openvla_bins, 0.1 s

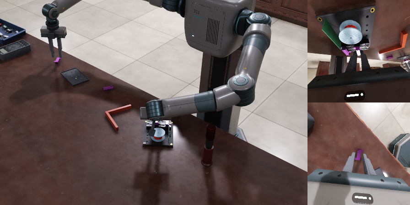R -539 -264 2309, -2 80 60, 100 6 -4, 30. L 12 69 1850, 2 15 99, -100 -4 3, 15. Base. Camera 1217, 2 -80 -60

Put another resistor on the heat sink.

128 128 128 128 128 128 60 127 129 128 128 128 128 17 128 128 128
